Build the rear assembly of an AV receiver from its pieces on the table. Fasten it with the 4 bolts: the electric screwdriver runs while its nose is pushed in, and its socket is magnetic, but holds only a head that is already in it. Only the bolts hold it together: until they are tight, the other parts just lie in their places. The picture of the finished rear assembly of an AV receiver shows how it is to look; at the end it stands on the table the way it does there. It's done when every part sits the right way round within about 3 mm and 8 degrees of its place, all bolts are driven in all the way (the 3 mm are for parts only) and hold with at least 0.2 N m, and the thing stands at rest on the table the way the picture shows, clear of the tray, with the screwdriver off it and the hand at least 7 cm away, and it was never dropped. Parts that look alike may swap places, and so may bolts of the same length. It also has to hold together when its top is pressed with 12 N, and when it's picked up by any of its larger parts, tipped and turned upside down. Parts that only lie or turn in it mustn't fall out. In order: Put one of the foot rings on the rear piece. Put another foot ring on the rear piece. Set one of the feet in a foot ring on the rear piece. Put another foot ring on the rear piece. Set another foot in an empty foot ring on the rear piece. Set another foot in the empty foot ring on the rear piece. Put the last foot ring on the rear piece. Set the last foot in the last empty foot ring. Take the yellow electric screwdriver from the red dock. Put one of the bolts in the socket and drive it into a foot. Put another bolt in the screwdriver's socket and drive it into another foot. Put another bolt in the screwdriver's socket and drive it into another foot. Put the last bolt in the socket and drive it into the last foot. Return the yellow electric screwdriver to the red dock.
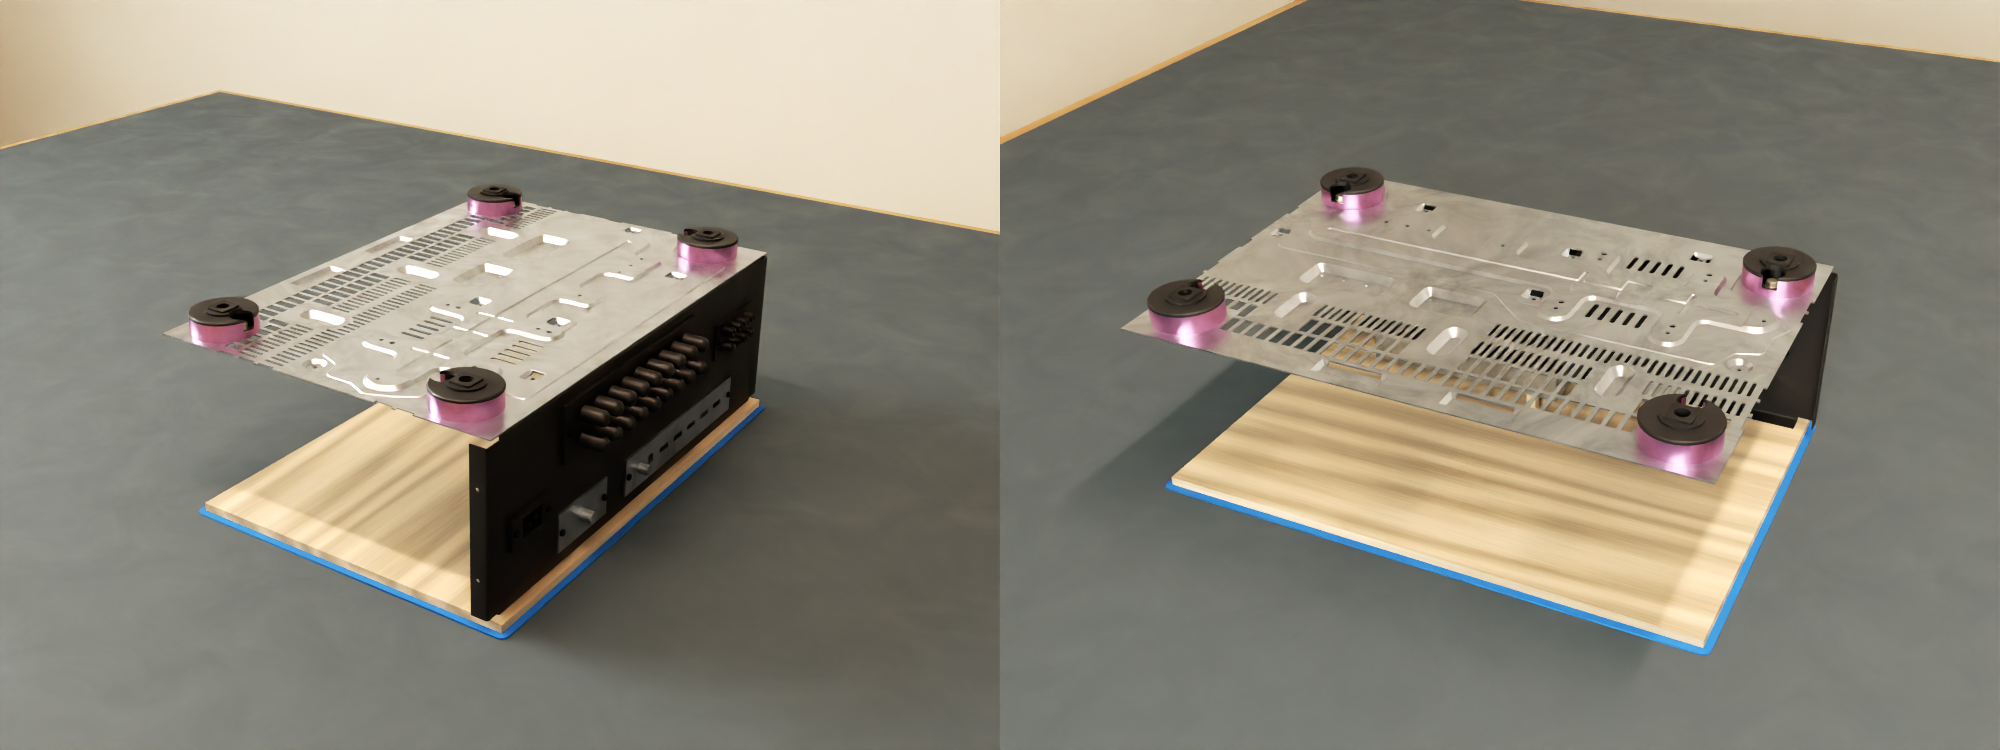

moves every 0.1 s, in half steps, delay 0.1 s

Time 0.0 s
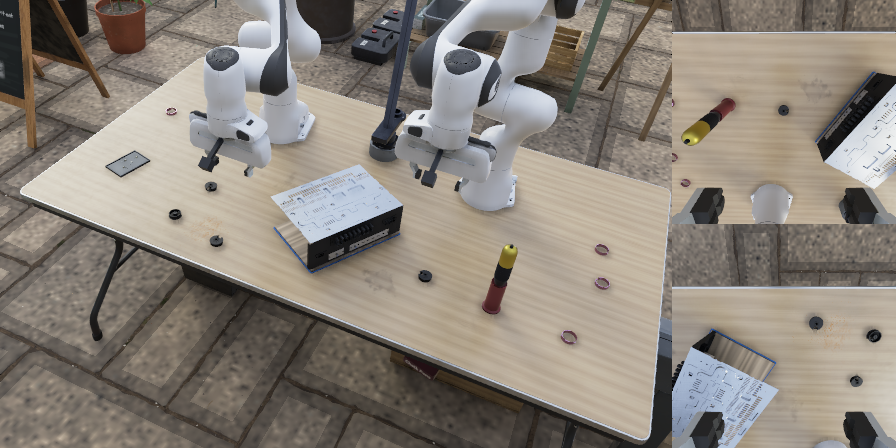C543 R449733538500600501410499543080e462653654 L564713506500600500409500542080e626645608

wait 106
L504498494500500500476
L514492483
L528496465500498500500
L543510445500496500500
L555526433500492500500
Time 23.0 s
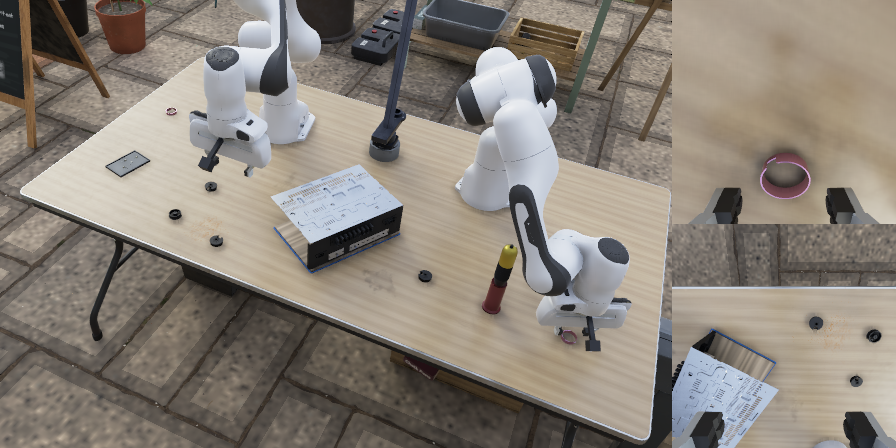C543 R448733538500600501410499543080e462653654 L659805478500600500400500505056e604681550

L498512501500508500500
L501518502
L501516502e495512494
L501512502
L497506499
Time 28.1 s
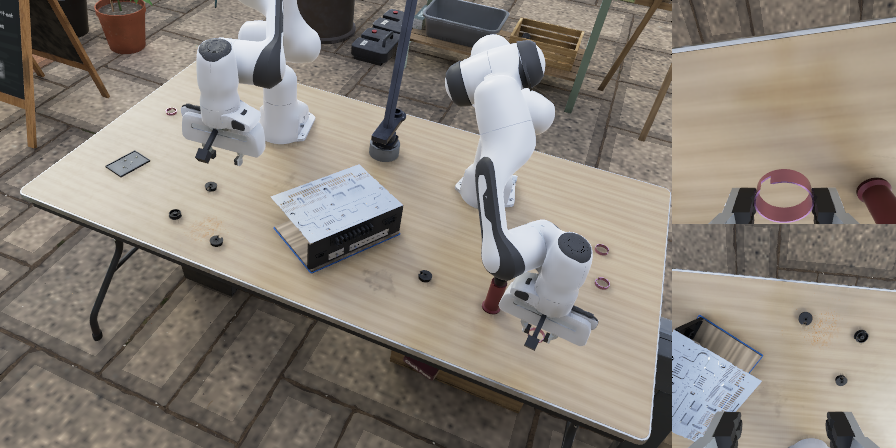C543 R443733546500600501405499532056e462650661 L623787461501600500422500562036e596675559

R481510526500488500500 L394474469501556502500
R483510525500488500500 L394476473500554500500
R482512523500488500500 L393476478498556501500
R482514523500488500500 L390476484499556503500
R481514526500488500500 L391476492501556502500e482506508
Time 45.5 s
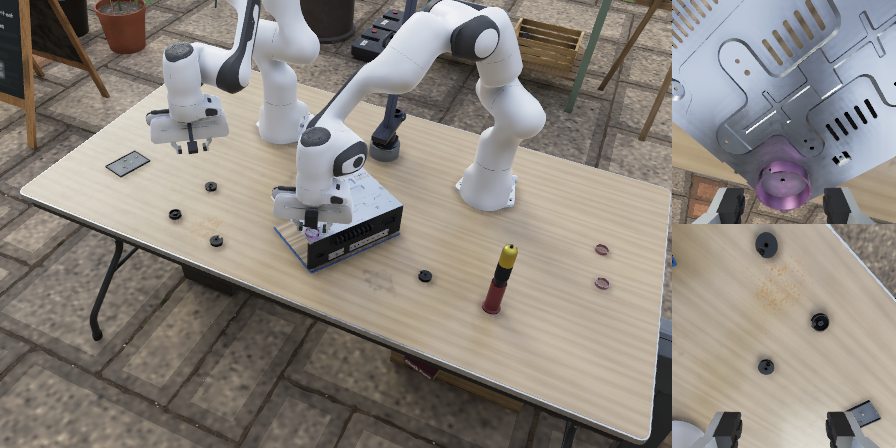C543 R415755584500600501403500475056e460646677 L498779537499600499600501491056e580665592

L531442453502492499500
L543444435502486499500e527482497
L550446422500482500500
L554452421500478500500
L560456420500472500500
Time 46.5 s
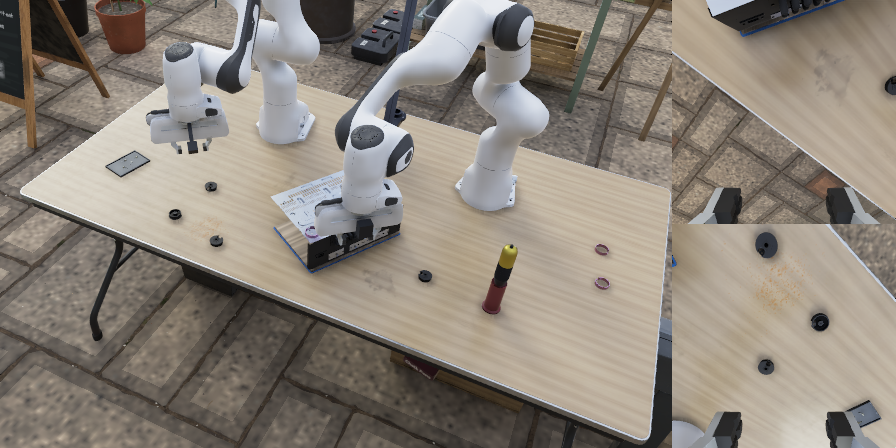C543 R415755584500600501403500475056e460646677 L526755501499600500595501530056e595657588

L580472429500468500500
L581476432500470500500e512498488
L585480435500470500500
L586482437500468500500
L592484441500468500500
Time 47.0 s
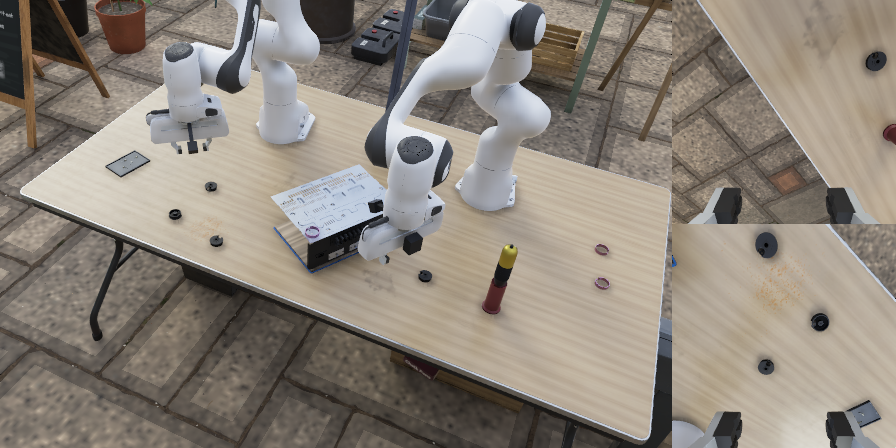C543 R415755584499600501403500475056e460646677 L550747481499600500581501559056e600656583

L597488447500468500500
L599490453500468500500
L601494461500468500500
L604500468499470498500
L608506477499470498500
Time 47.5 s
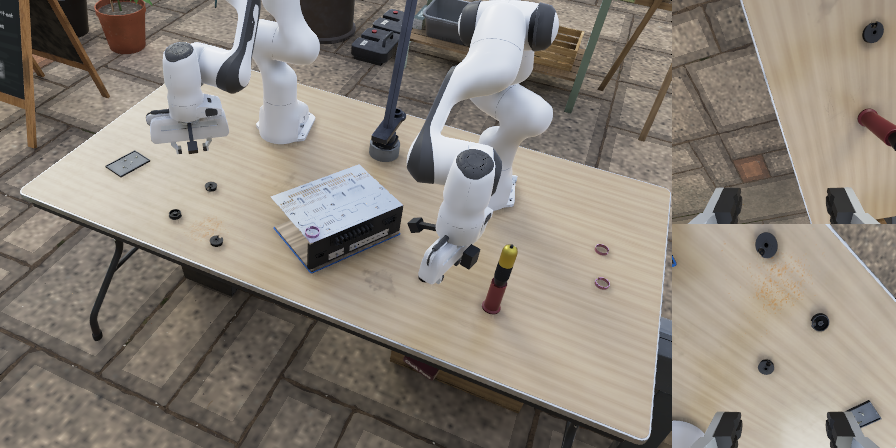C543 R415755584500600501403500475056e460646677 L573745470499600500563501578056e605656580

L609512484500468500500e518496496
L610514490500468500500
L607518500502468499500
L607522509500468500500
L606528516500468500500
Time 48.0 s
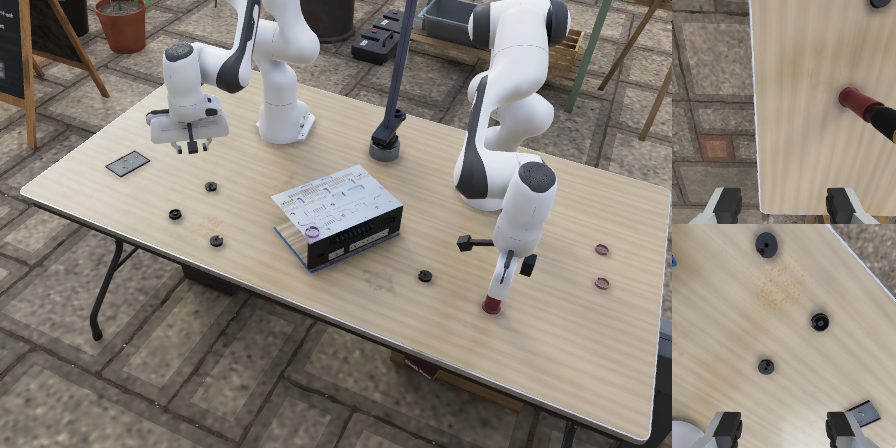C543 R415755584500600501403500475056e460646677 L602749468499600500537500593056e611655579

L606532520500470500500
L602534526502470499500
L596532533499468498500
L594534539499468498500
L593536541500470500500
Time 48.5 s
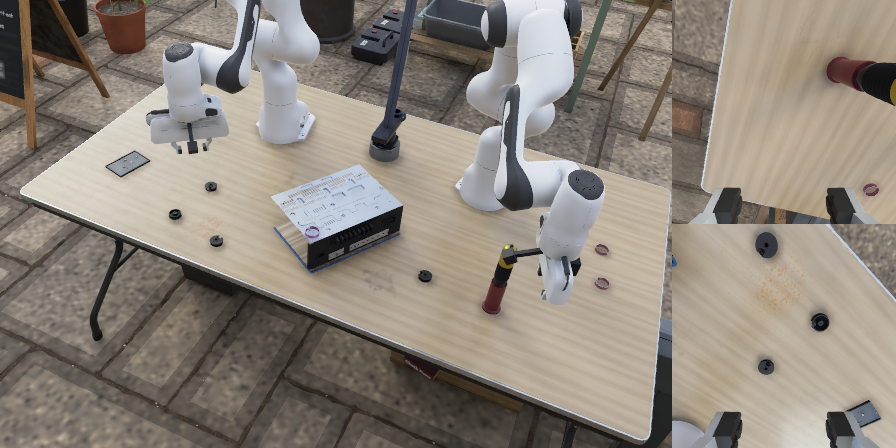C543 R415755584500600501403500475056e460646677 L629757475499600500509501600056e618652580

L592540544502470499500e512498501
L589540547502468499500
L584542554502468499500
R500500500 L584544559500470500500
L578548561500472500500
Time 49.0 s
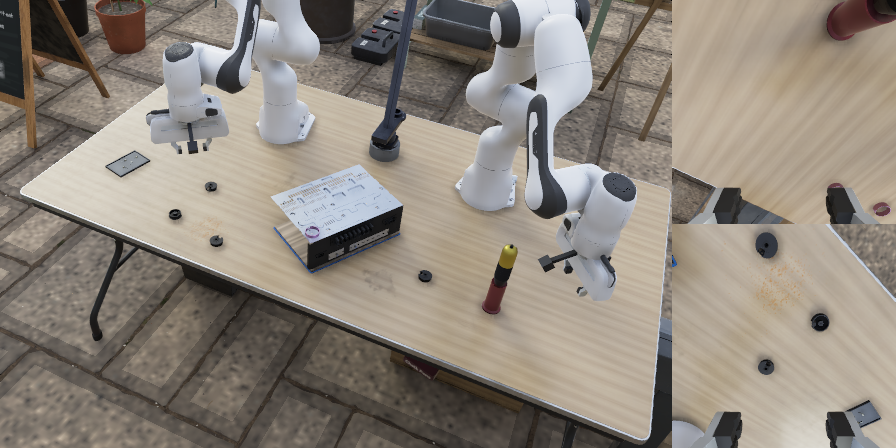C543 R415755584500600501403500475056e460646677 L653768487499600500480500598056e623652581

L576550562499474498500
L575552563501478497500
L573550564502484499500
L573552564500488500500e505514472
L574552566500492500500
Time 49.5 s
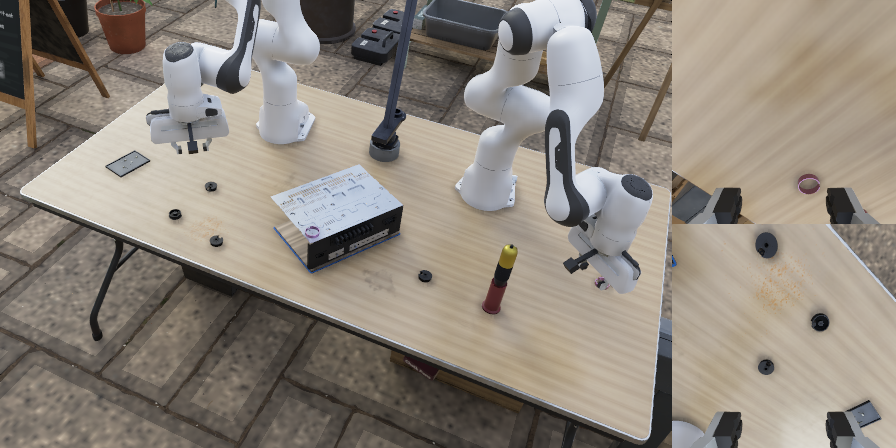C543 R415755584499600501403500475056e460646677 L674783506499600500460500592056e626653576

L566554564
L556550556
L540546545
L529536531
L517528519
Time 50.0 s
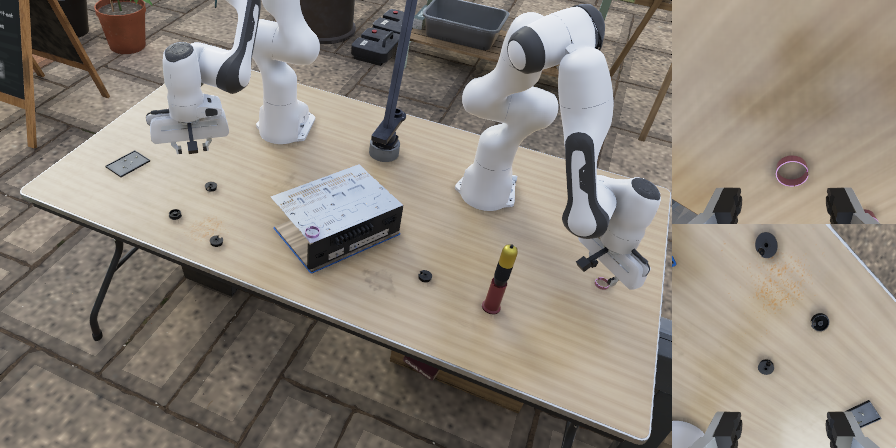C543 R415755584499600501403500475056e460646677 L688795519499600500459500591056e631658568

L509522511
L505514506
hold
hold
hold
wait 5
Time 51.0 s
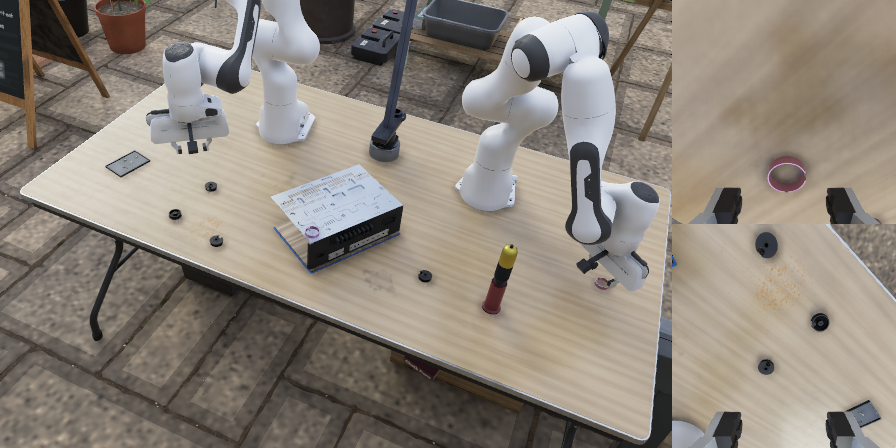C543 R415755584499600501403500475056e460646677 L689798521499600500459500591056e632660565

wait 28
L500502500
L503504501500510500500
L504506505500522500500
L507506506500530500500
L506506504500534500500
L508506503500536500500
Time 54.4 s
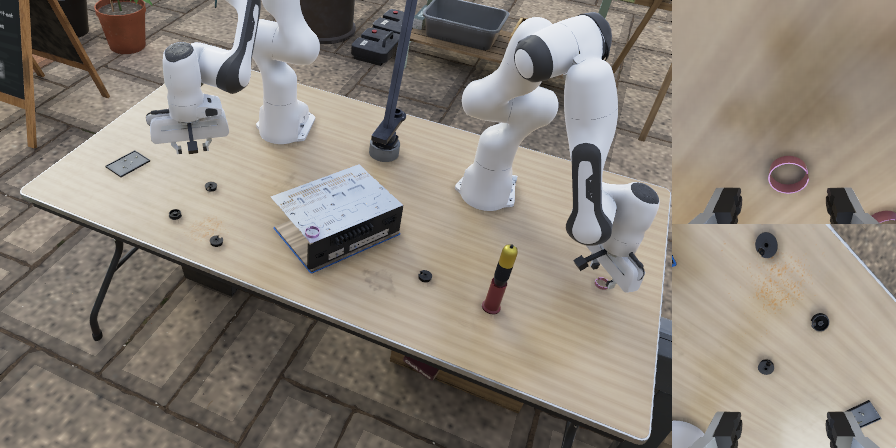C543 R415755584500600501403500475056e460646677 L690800522499600500478499597056e635660565

L506508504500536500500
L507508506500534500500e509504496
L506508504500534500500
L506508504498534501500
L506508504498534501500
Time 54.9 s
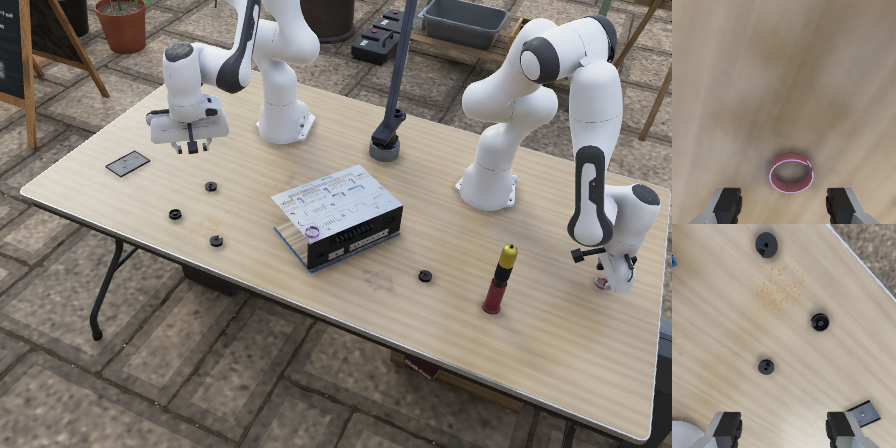C543 R415755584500600501403500475056e460646677 L692802522499600500508500600056e637661564

L506508504500532500500
L506510504500532500500
L507516506500526500500
L510520507500518500500
L506520504
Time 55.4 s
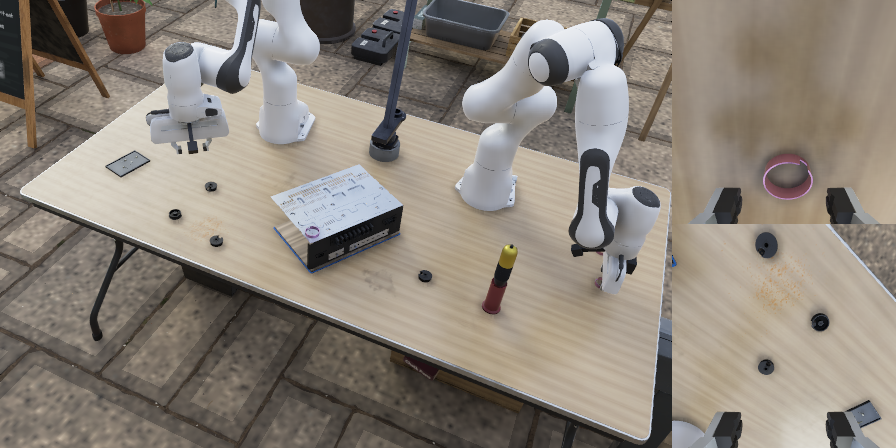C543 R415755584500600501403500475056e460646677 L694806524499600500536500593056e642663563

L504516500
L502512499
L500510500
hold
L500502500
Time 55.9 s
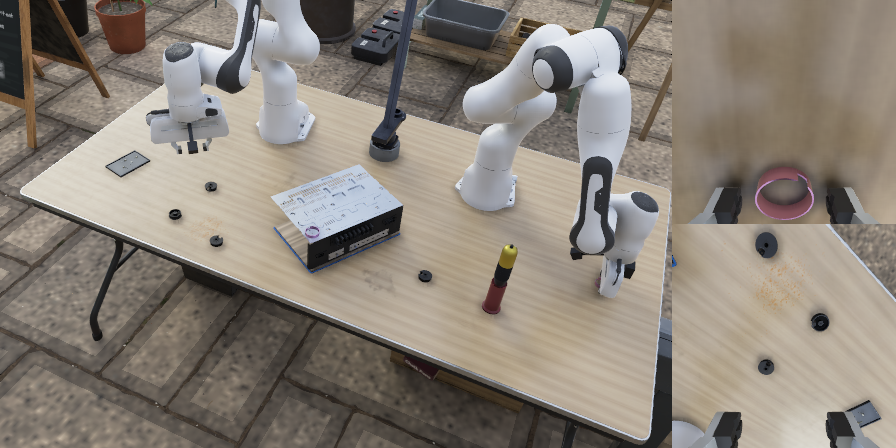C543 R415755584499600501403500475056e460646677 L694809524499600500537500593056e644665561

L500500500500500500476
hold
hold
hold
hold
hold
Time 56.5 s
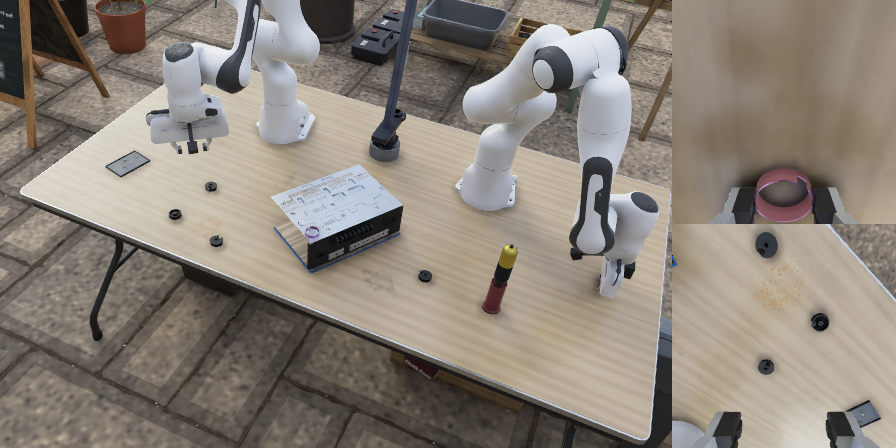C543 R415755584499600501403500475056e460646677 L694809524499600500537500593036e644665561

L500500500500500500494
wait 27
L500496500
R498496501 L500480500
R497492499 L496458500
R494494496 L480436500
R493502494 L462422499e460448571
R491510495 L446414498
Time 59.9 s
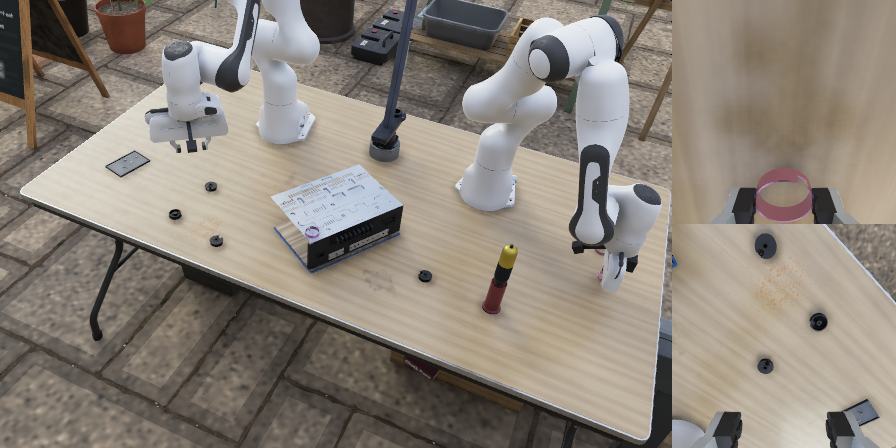C543 R415754583499600501403500475056e460646677 L692799524499600500537500593036e638656571

R490514493 L434414499
R490518492 L425420503
R490522492 L420426503
R488526492 L418430504
R488530492 L418430504499498503500
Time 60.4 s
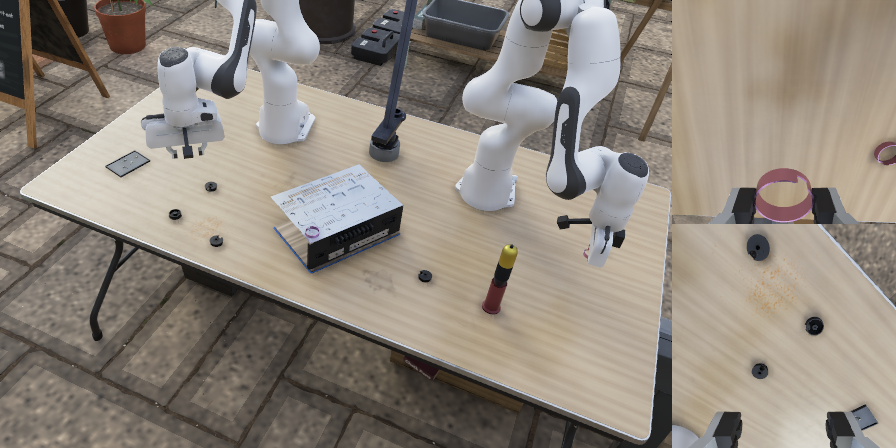C543 R412758582500600501403500475056e458647673 L675779524500600500536500593036e641647598

R487534491 L419432506
R489534490 L415436506500500500500
R487534491 L409442508
R487536491501498502500 L406446512501500502500
R485538491 L404450517
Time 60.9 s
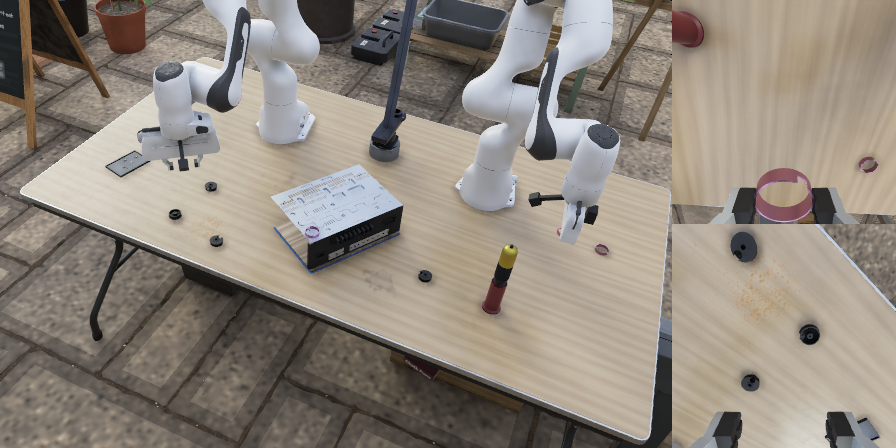C543 R409767579500600501403500475056e455649665 L653762526501600500535500594036e647647625

R487538491 L401454519501498502500
R487536491 L398460522
R488536492 L400466526
R488536492 L398472526
R488538492 L396480527
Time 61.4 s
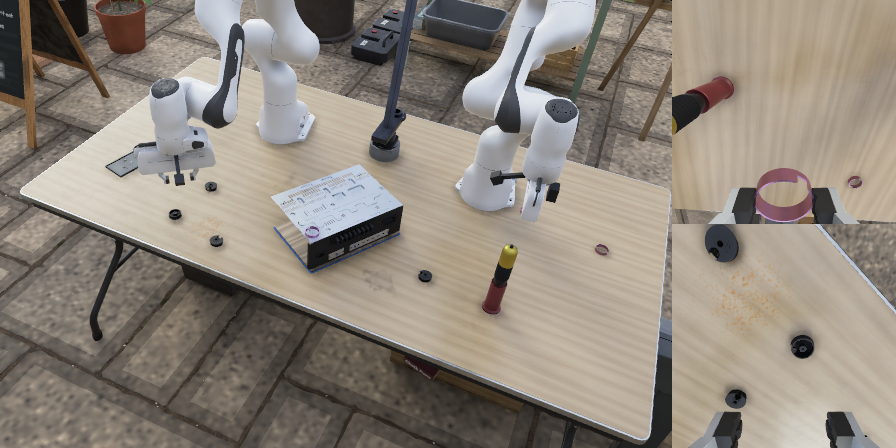C543 R405777577499600501403500474056e450654655 L625750532501600499534500594036e650651639

R488538492 L396488532501500502500
R489538494 L396492538
R490534493 L398498542501500502500
R490528493 L400502545
R493526494 L401510549503500503500
